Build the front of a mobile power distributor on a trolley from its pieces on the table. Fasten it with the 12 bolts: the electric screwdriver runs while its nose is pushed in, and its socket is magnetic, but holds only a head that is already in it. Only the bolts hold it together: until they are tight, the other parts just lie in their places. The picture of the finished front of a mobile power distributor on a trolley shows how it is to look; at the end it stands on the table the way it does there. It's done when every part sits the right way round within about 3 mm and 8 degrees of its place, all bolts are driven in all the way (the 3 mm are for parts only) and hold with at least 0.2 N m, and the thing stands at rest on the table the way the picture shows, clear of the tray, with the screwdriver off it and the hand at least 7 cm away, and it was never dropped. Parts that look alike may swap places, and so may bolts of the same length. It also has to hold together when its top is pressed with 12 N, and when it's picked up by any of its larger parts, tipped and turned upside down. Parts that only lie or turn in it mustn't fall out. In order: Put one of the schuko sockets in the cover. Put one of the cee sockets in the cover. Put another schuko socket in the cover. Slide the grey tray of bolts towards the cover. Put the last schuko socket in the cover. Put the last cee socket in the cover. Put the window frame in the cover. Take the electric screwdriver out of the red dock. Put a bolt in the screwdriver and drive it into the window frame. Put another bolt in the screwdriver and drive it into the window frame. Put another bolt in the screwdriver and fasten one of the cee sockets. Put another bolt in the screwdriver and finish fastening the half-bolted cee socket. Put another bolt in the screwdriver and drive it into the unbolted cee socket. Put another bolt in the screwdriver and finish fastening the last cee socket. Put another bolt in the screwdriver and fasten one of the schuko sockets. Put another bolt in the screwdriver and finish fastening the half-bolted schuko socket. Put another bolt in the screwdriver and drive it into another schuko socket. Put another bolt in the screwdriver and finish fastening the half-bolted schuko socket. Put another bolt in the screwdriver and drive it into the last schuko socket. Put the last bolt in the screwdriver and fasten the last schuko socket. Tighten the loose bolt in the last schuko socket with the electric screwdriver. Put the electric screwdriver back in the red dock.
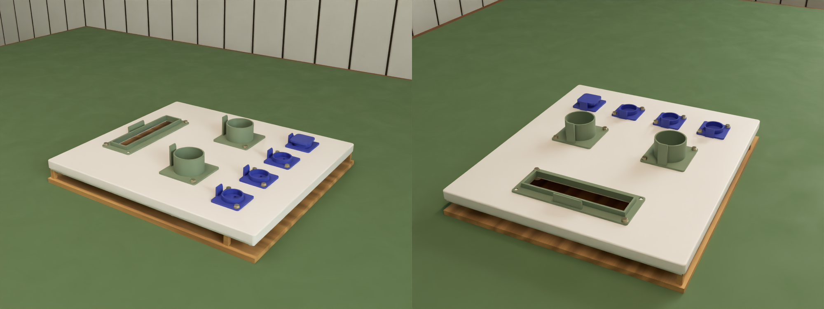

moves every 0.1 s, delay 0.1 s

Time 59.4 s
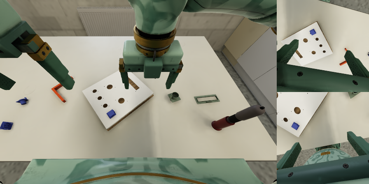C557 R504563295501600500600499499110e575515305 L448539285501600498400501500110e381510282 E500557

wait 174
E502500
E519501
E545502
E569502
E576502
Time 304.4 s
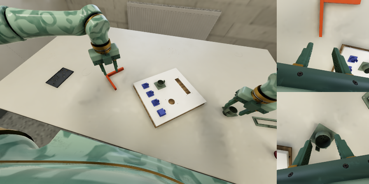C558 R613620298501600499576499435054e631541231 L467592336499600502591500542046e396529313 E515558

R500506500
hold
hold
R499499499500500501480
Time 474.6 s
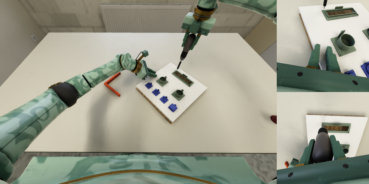C558 R559580366500600499581499442034e591520301 L523620355581557514517500401015e430576297 E500558

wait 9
R499500500
R499501500
R499502500
R499502500
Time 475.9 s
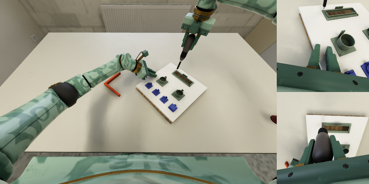C558 R558580367500600499581499442034e590521301 L523620355581557514517500401015e430576297 E500558

R499501500
R500501500
hold
R500500499
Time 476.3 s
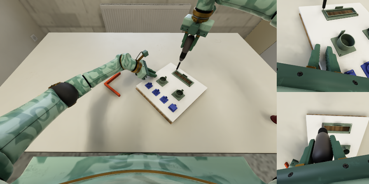C558 R558582367500600499581499442034e590522302 L523620355581557514517500401015e430576297 E500558

R500500499
R500500499
R500500499
hold
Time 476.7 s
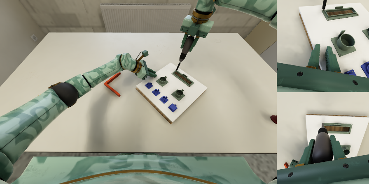C558 R558582367500600499581499442034e591522301 L523620355581557514517500401015e430576297 E500558

hold
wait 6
R499499500
R499501500
R500502500
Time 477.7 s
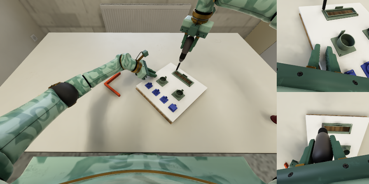C558 R558583367501600499581499442034e590522302 L523620355581557514517500401015e430576297 E500558

R500502500
R500504500 L500503499
R499505500
R499505500
